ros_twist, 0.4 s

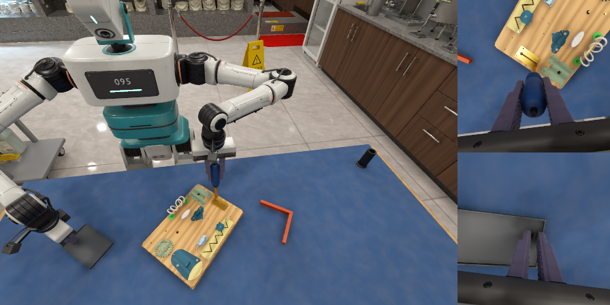R 460 -252 17, -8 -11 -99, -58 -80 14, 12. L 366 268 174, 0 0 -100, 2 -100 0, 32. Base. Camera 801 238 768, -67 12 -73, 15 99 2

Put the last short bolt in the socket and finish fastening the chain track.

right_twist: {linear: {x: 0.002, y: 0.001, z: 0.003}, angular: {x: 0.03, y: -0.01, z: 0.00}}
right_gripper: {position: 0.000}
left_twist: {linear: {x: 0.000, y: 0.000, z: -0.010}, angular: {x: 0.00, y: 0.00, z: 0.00}}
left_gripper: {position: 0.023}
cmd_vel: {linear: {x: 0.000, y: 0.000}, angular: {z: 0.000}}
